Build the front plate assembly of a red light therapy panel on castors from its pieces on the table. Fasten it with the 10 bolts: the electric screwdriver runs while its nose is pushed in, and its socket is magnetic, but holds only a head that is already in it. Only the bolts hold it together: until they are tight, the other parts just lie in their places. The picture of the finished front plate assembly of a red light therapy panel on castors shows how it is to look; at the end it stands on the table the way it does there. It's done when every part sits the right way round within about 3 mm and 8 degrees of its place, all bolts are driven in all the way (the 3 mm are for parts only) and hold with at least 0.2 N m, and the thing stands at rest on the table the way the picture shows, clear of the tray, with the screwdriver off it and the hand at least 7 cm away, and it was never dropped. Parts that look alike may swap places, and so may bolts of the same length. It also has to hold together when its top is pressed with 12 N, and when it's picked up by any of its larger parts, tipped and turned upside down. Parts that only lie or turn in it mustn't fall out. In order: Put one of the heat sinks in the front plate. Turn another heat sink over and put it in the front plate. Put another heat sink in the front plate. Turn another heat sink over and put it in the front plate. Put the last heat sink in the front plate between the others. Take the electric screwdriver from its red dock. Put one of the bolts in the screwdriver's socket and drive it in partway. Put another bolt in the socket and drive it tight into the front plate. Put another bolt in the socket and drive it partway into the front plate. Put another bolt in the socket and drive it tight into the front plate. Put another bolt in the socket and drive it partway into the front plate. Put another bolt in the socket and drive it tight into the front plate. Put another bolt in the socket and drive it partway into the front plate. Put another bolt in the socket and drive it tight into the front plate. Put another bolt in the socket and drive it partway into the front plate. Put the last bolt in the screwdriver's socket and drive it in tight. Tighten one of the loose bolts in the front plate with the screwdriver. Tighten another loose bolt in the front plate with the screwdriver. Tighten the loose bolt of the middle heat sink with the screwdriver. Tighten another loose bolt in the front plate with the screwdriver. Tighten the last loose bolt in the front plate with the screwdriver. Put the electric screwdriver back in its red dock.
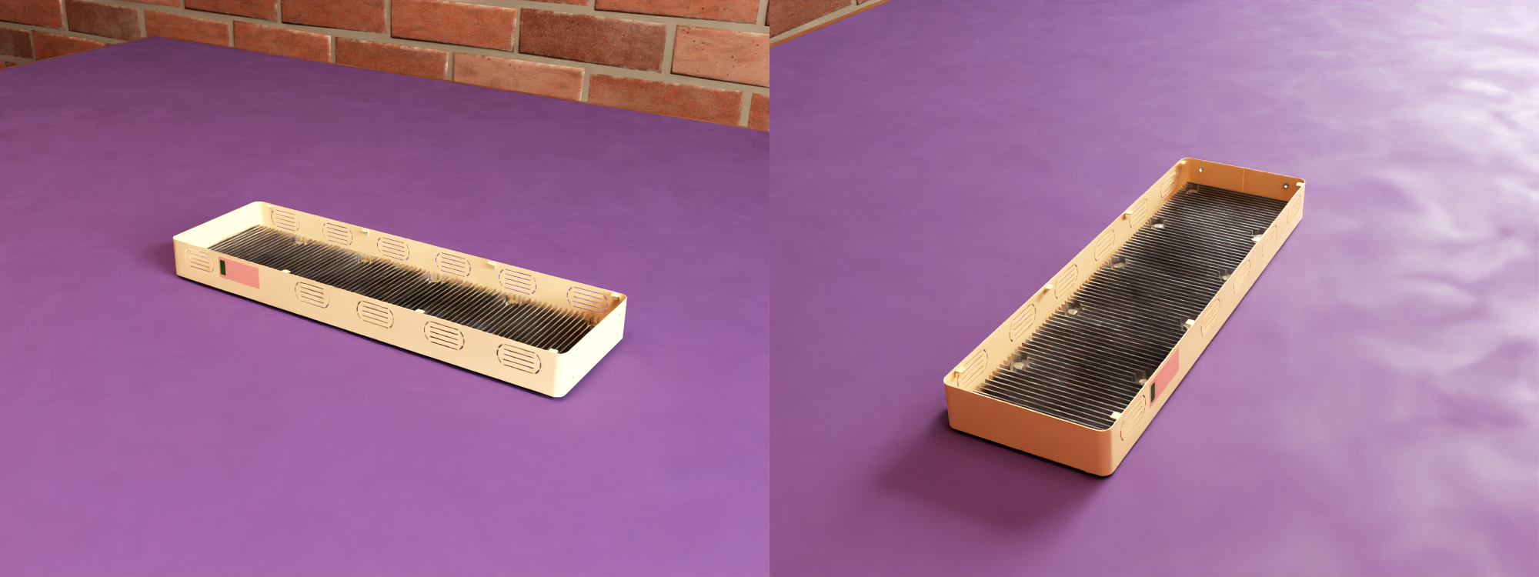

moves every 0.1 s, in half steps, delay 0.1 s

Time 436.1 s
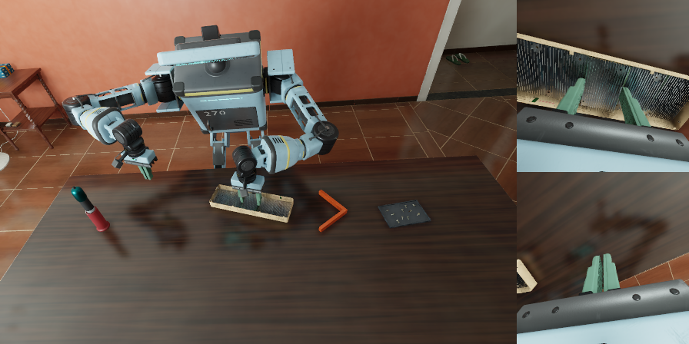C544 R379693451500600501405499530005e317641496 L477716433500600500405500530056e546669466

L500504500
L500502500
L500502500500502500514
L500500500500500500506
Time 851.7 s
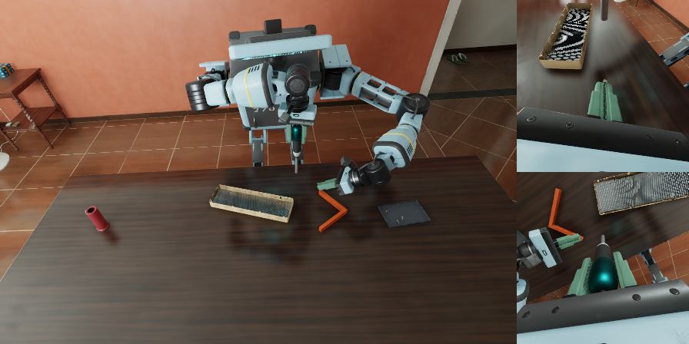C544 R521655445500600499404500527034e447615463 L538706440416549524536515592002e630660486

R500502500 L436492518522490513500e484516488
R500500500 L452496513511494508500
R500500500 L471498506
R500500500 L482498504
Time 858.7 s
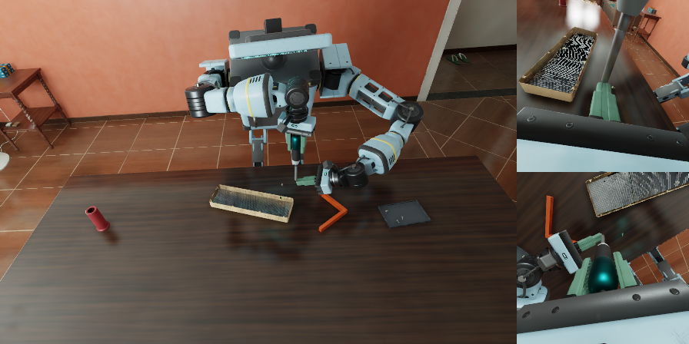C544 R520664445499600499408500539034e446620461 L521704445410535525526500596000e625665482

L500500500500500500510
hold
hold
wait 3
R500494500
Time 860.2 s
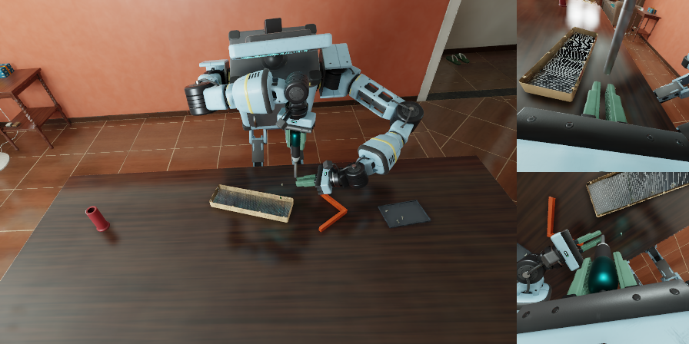C544 R520660444499600499408500539034e446618462 L521704445410535525526500596010e625665482

R460500474500496500500 L478502487497500490500
R442504464500494500500 L460504477497500483500
R430510460500492500500 L447506467495500477500
R424514456500492500500 L436506459492500473500
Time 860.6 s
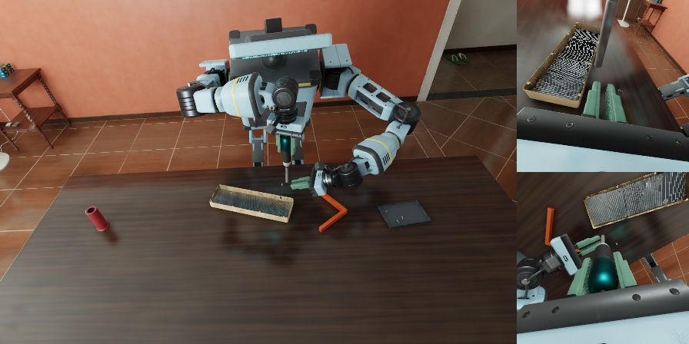C544 R510661438499600499406500535034e439619461 L515704441413543524527500596010e621662478

R423516453500492500500 L430506458492500470500
R426518452500494500500 L430508458492500470500e412446445
R431520456500494500500 L437512461491500471500
R441522463498494499500 L450518470493500478500
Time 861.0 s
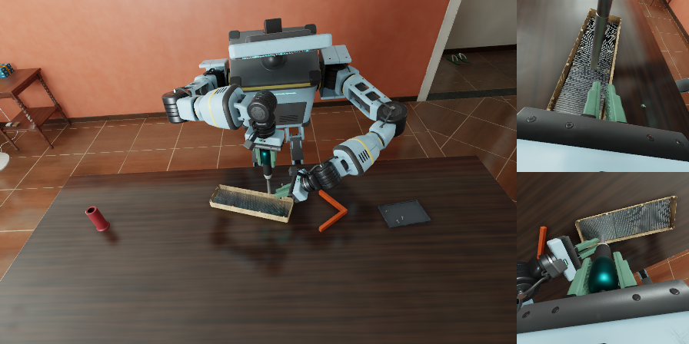C544 R493665428500600499405500530034e426623462 L500706432425563521527499596010e604653465

R455526473498494499500 L467524481495498487500
R473530486 L484528488496498492500
R487526494 L495526494498500496500
R497518498 L500522500
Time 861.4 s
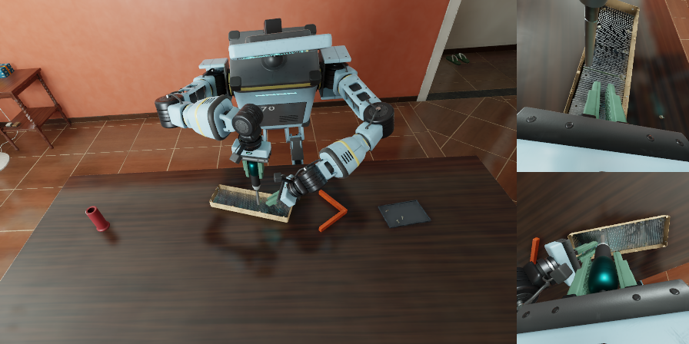C544 R484671423500600499404501527034e419628462 L493712428431570519527500596010e591650461

R498512499 L500514503
hold
hold
hold
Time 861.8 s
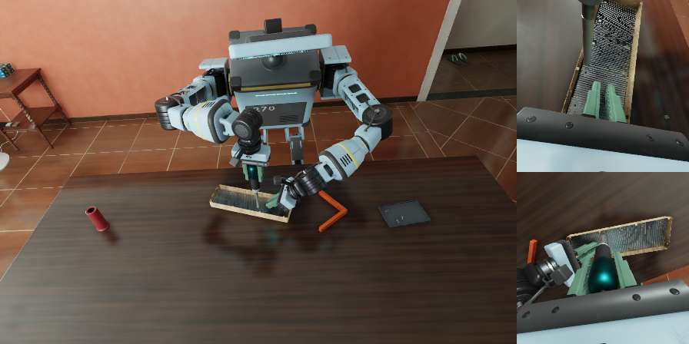C544 R484674422500600499404501527034e418630462 L493714428432570519527500596010e591652460

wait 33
R501502498
R501508496
R500510497
R500510500
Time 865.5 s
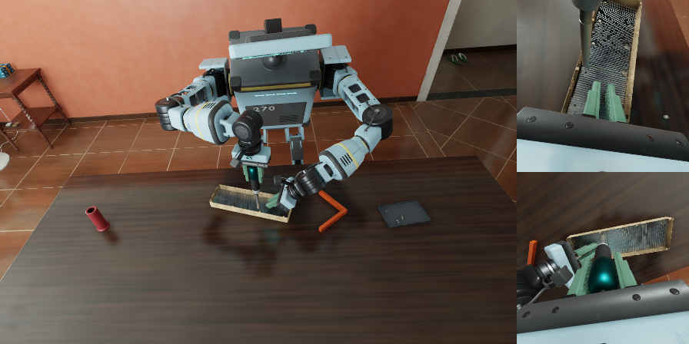C544 R484675422500600499404501527034e418630462 L493714428432570519527500596010e591652460

R502510501
R500510500
R500508500
R500506500
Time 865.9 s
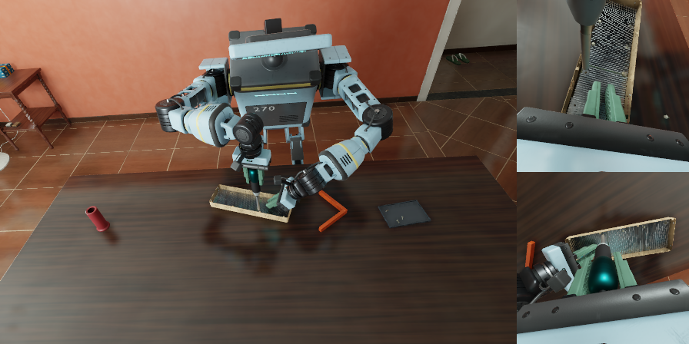C544 R484678422500600499404501527034e418631462 L493714428432570519527500596010e591652460

R500506500
R499506502
R499506502
R500504500
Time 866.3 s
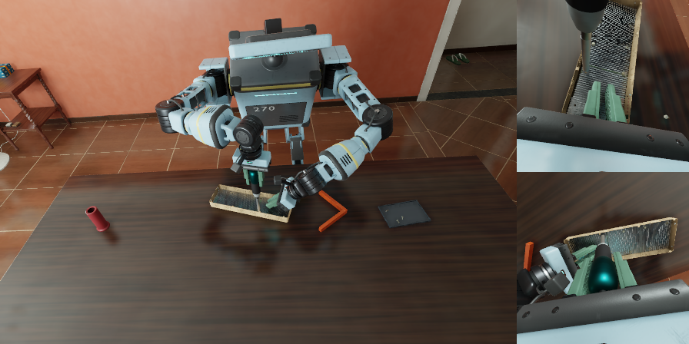C544 R484679422500600499404501527034e418632462 L493714428432570519527500596010e591652460

R500502500
R502502501
hold
R499500502
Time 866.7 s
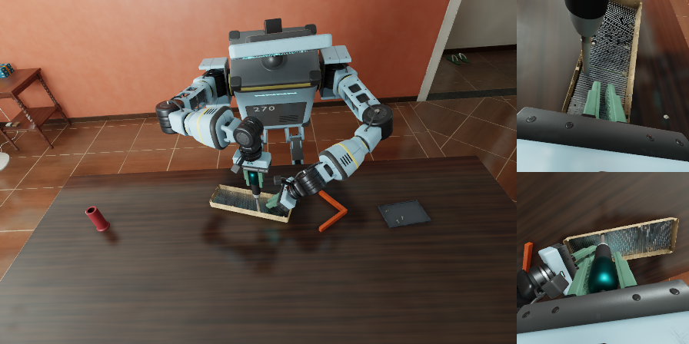C544 R484680422500600499404501527034e418633462 L493714428432570519527500596010e591652460

hold
R498498499
R498498499
R498500499
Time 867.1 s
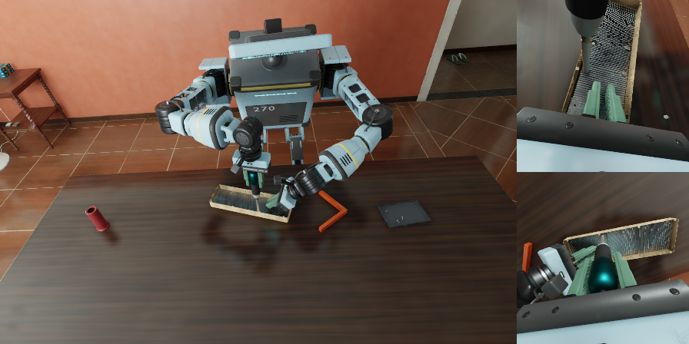C544 R484681422500600499404501527034e417633462 L493714428432570519527500596010e591652460

hold
R500502500
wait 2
R500502500
hold
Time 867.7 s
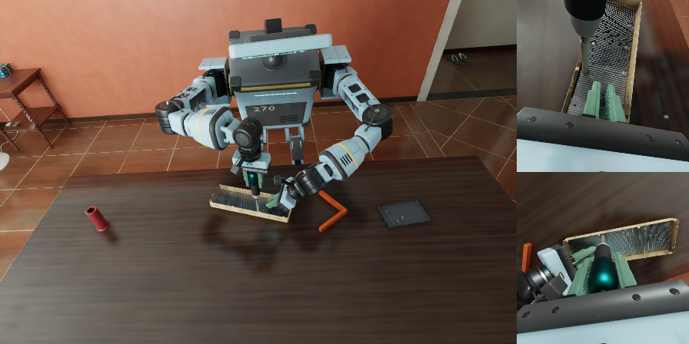C544 R483681422500600499404501527034e417633462 L493714428432570519527500596010e591652460

R500504500
hold
R500498500
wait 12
R503498500
hold
hold
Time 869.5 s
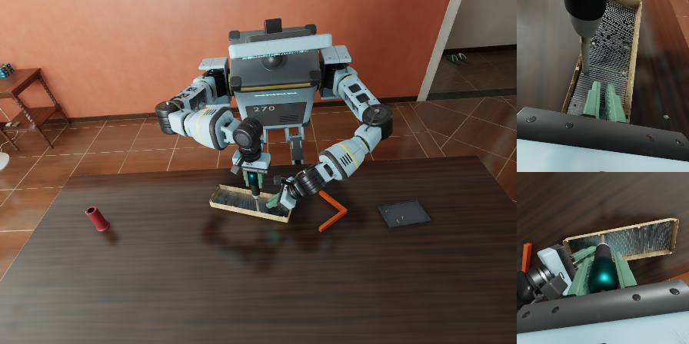C544 R484681422500600499404501527034e417633462 L493714428432570519527500596010e591652460

hold
R500500500
hold
R500500500
hold
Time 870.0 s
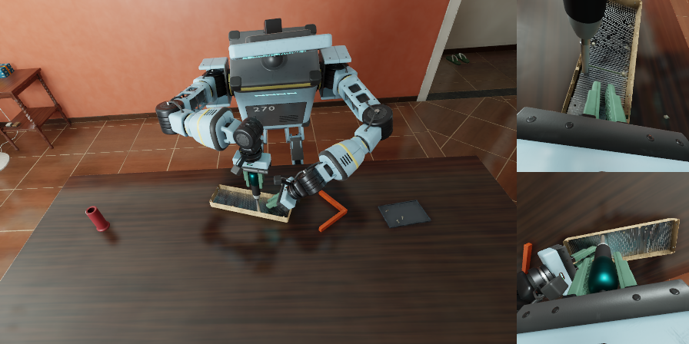C544 R484681422500600499404501527034e417633462 L493714428432570519527500596010e591652460

R500500500
hold
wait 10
R499500502
R499504502
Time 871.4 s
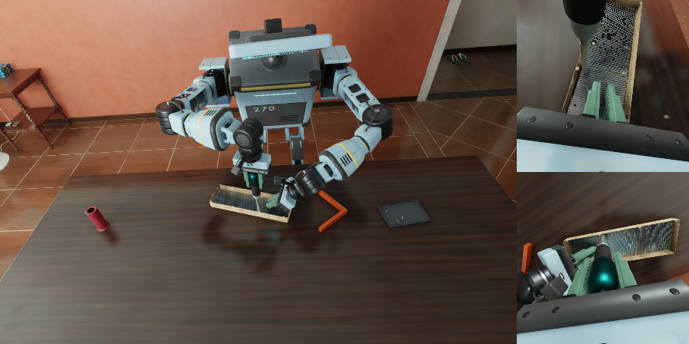C544 R484682422500600499404501527034e417634462 L493714428432570519527500596010e591652460

R499506502
R500508500
R500510500
R500510500
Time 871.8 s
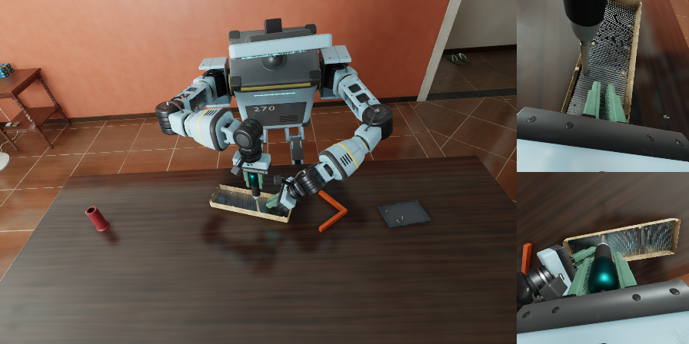C544 R484682422500600498404501527034e417634462 L493714428432570519527500596010e591652460

hold
hold
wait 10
R500502500
R500498500
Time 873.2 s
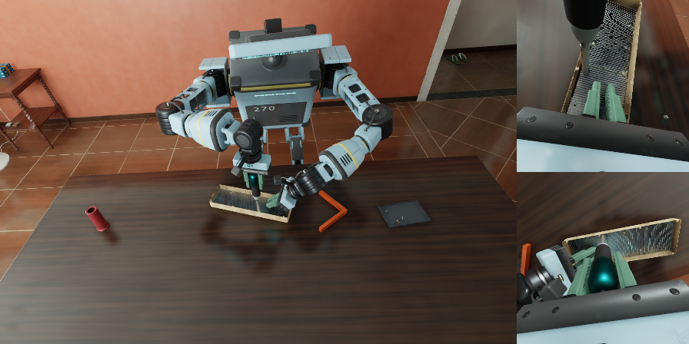C544 R484682422500600498404501527034e417634462 L493714428432570519527500596010e591652460

R500496500
hold
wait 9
L500504500
L500508500
